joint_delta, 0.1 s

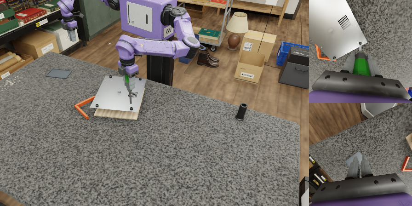R joints 151 74 31 123 -47 -100 71, 411 -329 232, 0 0 -100, 0 100 0, 12. L joints 76 48 116 84 -52 -133 72, 568 293 236, -2 0 -100, 18 98 0, 33. Torso joints 750. Base. Camera 1252 941 919, -62 -45 -65, -60 80 1

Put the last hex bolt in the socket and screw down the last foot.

R501502499501499499500500 L493503498506492509498490 B500500500
